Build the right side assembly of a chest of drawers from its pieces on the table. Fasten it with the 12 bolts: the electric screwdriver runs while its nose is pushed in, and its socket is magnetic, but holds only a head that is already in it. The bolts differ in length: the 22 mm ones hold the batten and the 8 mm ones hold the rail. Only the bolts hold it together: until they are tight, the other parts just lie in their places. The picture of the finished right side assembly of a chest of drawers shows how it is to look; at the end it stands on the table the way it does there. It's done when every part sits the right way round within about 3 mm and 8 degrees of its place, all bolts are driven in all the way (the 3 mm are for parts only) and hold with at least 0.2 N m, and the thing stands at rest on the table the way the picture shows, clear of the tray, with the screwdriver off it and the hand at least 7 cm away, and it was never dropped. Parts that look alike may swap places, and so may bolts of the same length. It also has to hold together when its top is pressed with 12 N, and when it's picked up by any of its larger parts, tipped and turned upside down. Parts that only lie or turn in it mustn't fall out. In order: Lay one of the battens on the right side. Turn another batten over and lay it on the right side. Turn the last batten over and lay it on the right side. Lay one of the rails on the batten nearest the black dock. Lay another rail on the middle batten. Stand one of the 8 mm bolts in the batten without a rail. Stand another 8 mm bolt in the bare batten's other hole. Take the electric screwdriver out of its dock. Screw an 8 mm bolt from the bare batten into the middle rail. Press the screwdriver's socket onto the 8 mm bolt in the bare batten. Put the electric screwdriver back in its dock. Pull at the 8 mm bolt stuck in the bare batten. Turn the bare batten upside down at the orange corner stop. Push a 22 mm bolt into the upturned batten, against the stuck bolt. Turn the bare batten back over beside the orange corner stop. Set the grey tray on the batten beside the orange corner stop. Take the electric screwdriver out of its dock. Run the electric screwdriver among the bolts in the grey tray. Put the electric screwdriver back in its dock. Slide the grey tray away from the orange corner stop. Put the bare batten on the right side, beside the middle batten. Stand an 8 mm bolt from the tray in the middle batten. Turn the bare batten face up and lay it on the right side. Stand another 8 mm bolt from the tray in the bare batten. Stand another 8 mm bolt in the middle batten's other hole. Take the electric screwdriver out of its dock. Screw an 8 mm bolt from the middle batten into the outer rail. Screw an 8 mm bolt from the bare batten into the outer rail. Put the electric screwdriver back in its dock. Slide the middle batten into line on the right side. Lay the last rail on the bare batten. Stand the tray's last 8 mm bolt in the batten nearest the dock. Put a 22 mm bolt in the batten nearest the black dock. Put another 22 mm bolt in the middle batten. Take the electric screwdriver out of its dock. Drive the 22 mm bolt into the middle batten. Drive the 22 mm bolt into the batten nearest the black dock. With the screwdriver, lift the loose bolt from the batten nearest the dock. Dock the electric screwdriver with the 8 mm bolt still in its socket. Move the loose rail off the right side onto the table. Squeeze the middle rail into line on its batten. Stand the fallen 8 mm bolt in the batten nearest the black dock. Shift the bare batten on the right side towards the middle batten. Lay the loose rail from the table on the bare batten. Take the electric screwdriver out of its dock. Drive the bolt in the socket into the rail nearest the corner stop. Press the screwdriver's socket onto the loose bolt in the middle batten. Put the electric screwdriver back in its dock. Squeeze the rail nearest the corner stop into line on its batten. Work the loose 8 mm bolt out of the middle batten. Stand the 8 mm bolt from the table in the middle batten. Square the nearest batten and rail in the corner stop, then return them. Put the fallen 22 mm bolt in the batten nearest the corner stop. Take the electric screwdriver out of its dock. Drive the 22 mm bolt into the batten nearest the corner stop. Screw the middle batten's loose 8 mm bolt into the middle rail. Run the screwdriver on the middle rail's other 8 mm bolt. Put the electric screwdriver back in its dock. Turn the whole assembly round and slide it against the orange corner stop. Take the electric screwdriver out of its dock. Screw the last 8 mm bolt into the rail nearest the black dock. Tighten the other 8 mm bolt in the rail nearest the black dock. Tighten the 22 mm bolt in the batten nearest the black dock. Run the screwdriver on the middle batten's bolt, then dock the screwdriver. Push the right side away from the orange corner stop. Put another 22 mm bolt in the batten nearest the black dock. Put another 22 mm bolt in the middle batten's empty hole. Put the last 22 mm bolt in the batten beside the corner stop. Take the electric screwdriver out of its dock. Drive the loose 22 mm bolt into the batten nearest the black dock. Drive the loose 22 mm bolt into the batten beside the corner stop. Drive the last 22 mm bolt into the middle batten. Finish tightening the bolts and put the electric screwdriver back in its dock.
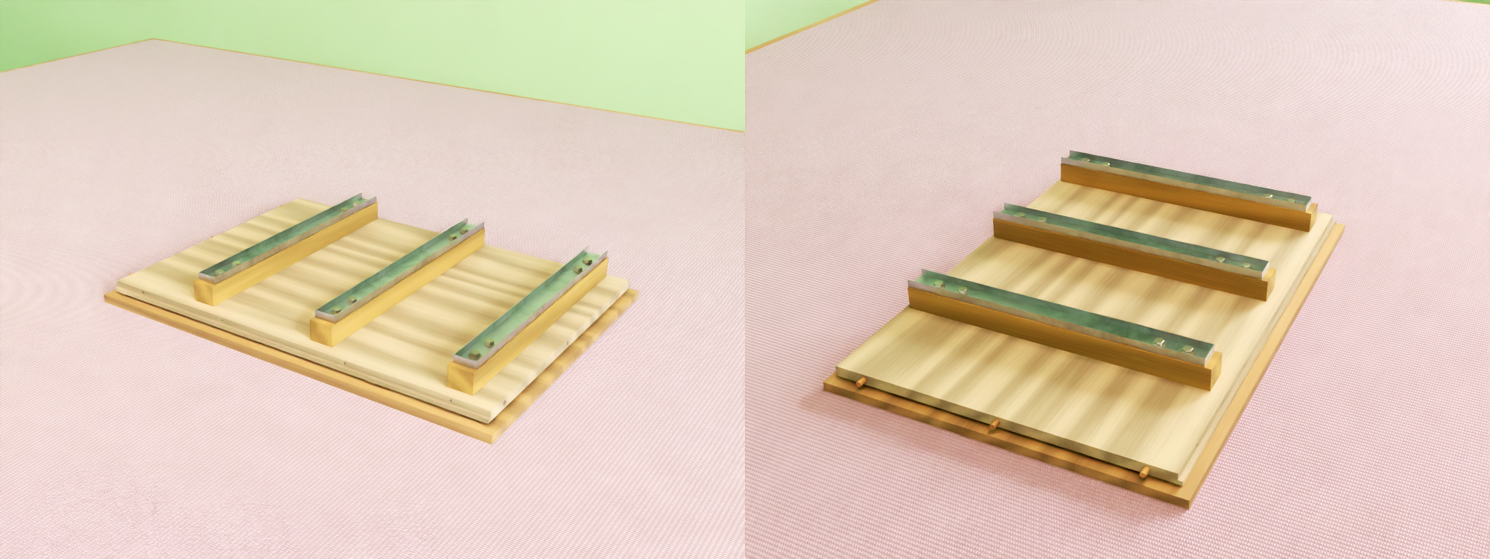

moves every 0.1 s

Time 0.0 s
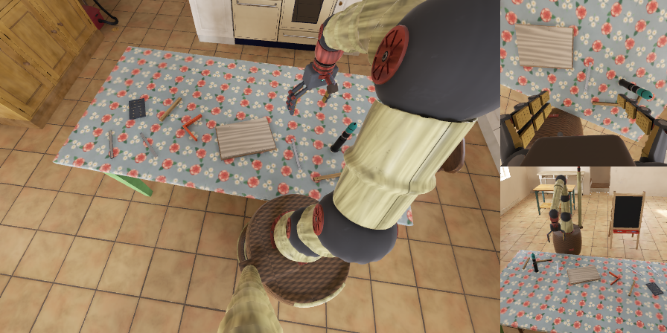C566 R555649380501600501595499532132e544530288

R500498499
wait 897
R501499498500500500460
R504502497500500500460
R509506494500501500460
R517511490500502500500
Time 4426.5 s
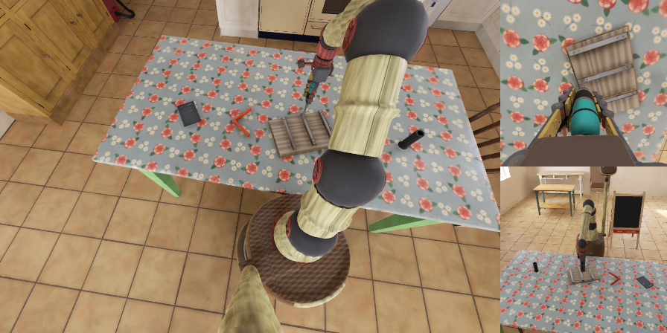C566 R569674414499600499496499400034e553550327

hold
hold
hold
hold
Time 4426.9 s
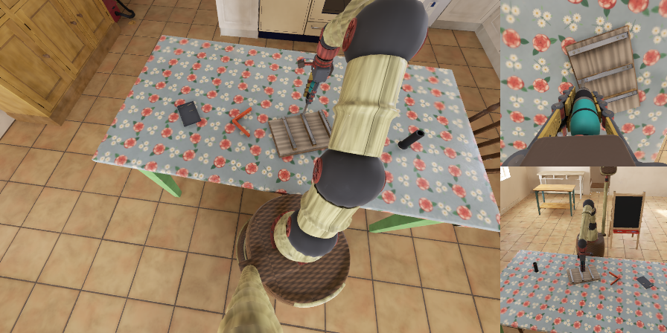C566 R569674414499600499496499400034e553550327

hold
R499496499
hold
R500495498
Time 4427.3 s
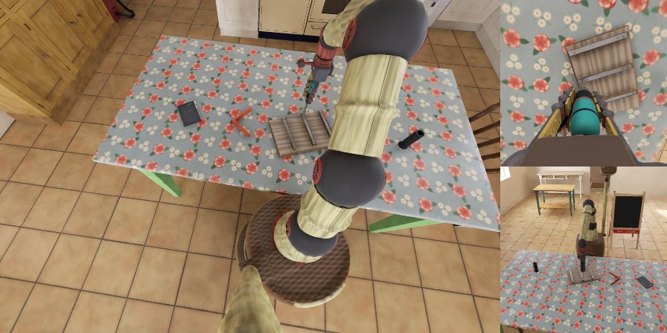C566 R569673414499600499496499400034e553550327

R500496498
R500497499
R500498499
R500499499
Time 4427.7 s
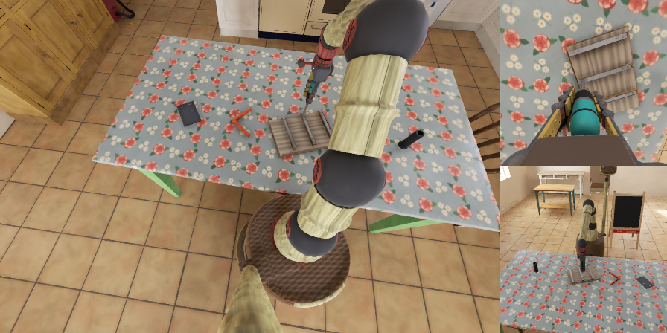C566 R569673414499600499496499400034e553550327

R500499499
R500500499
hold
R499499499
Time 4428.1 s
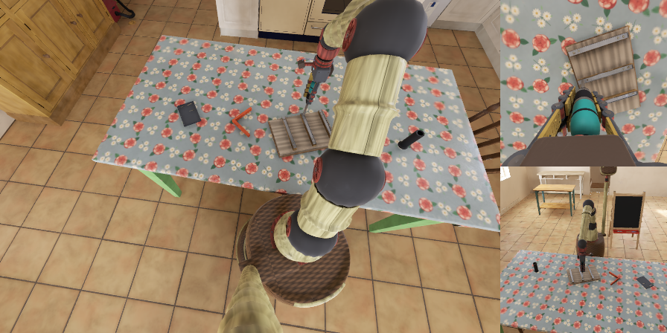C566 R569674415499600499496499400034e553551327

hold
R499498498
R499497499
hold
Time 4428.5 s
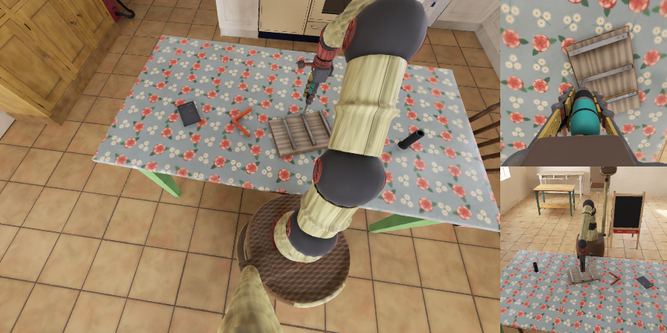C566 R569674415499600499496499400034e553550327

hold
hold
hold
hold
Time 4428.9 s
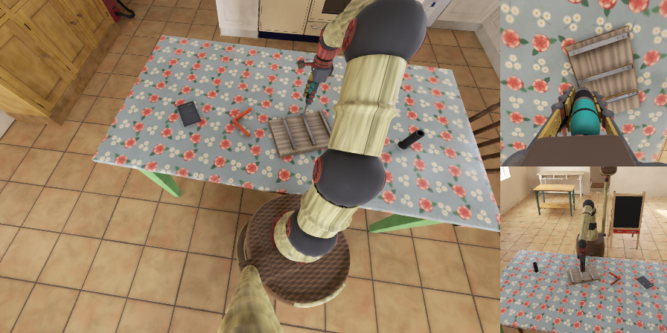C566 R569674415499600499496499400034e553551327

hold
hold
hold
hold
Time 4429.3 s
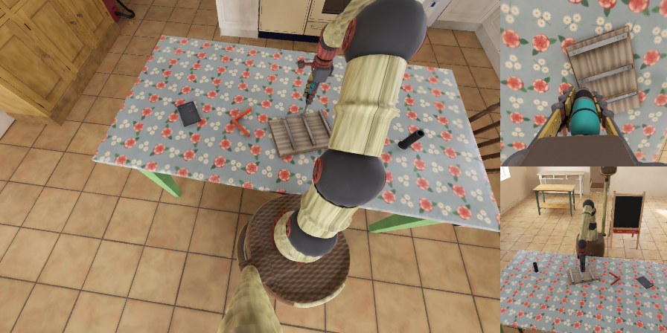C566 R569674415499600499496499400034e553551327

hold
hold
hold
hold
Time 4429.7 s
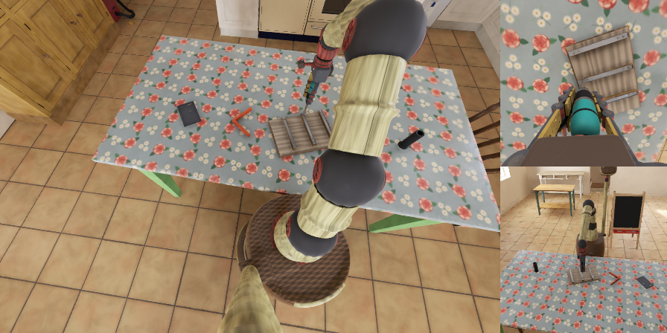C566 R569674415499600499496499400034e553551327

hold
hold
hold
hold
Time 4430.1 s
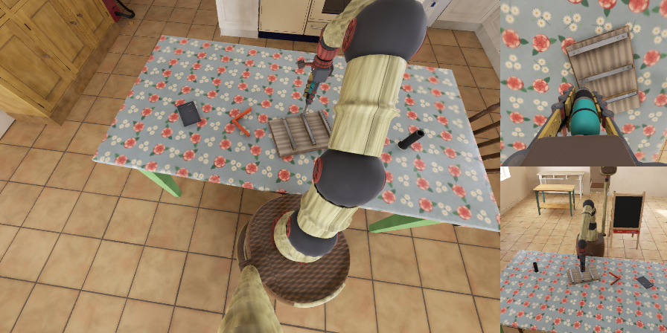C566 R569674415499600499496499400034e553551327

hold
hold
hold
hold
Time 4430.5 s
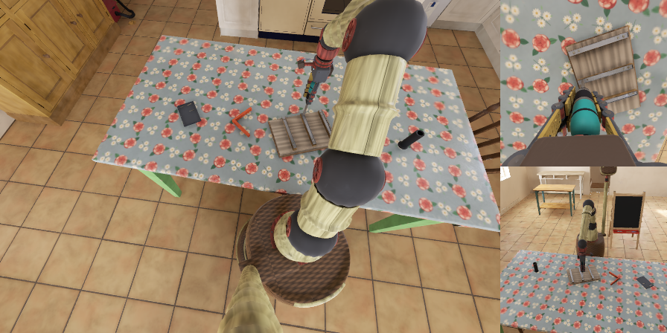C566 R569674415499600499496499400034e553551327

hold
hold
hold
hold
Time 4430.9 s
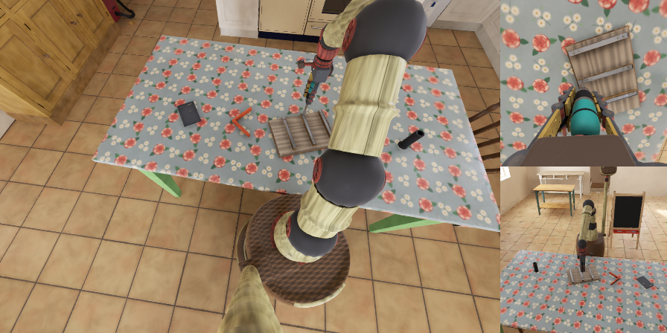C566 R569674415499600499496499400034e553551327

hold
hold
hold
hold
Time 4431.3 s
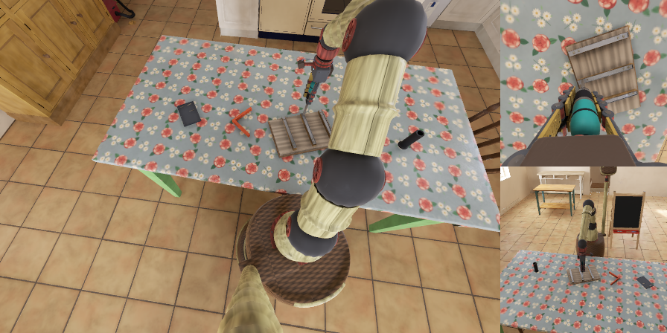C566 R569674415499600499496499400034e553551327

hold
hold
hold
hold
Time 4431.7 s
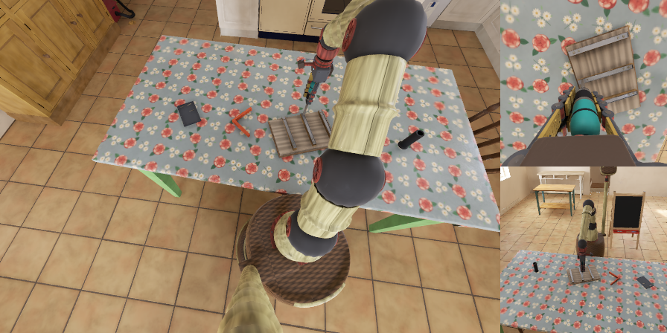C566 R569674415499600499496499400034e553551327

hold
hold
hold
hold
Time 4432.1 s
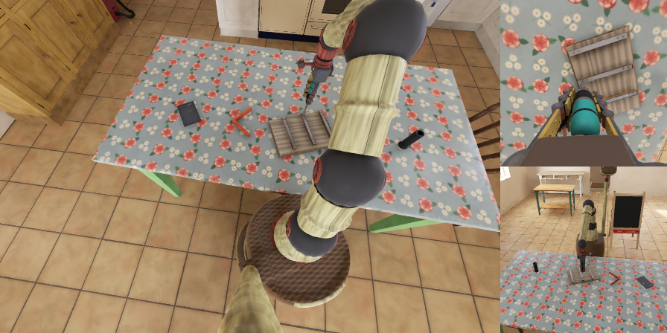C566 R569674415499600499496499400034e553551327

hold
hold
hold
hold
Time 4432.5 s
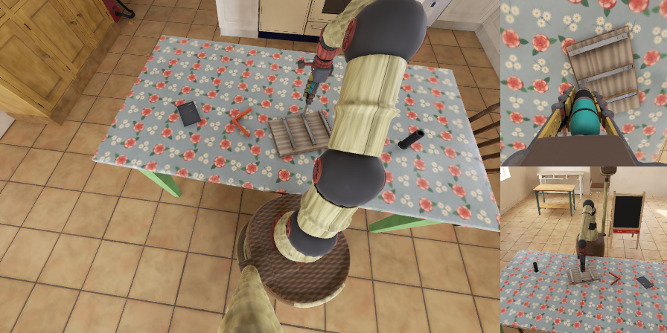C566 R569674415499600499496499400034e553551327

hold
hold
hold
hold
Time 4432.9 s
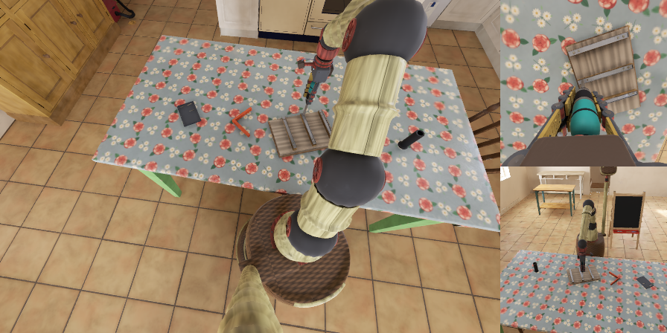C566 R569674415499600499496499400034e553551327

hold
hold
hold
hold
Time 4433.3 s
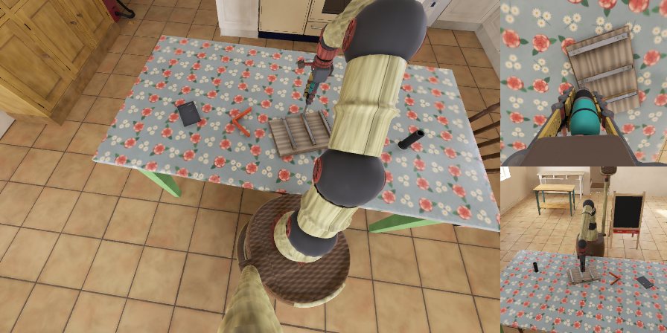C566 R569674415499600499496499400034e553551327

hold
hold
hold
hold
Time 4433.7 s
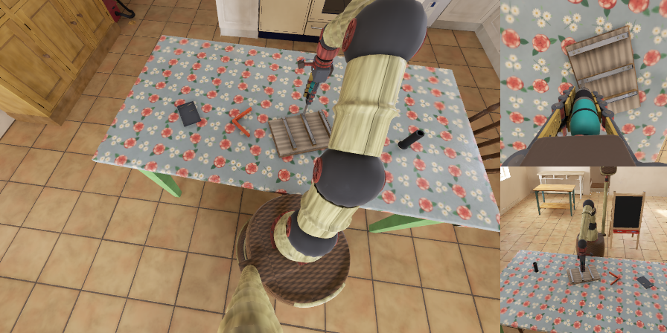C566 R569674415499600499496499400034e553551327

hold
hold
hold
hold
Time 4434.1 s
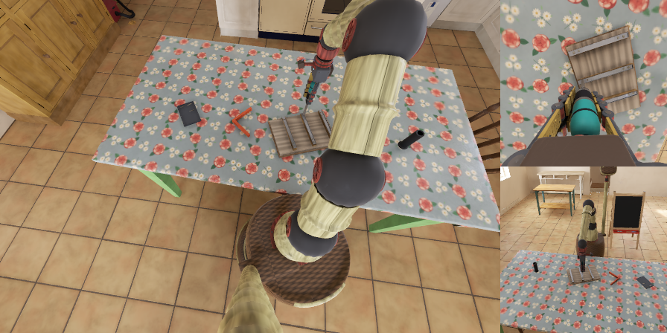C566 R569674415499600499496499400034e553551327

hold
hold
hold
hold
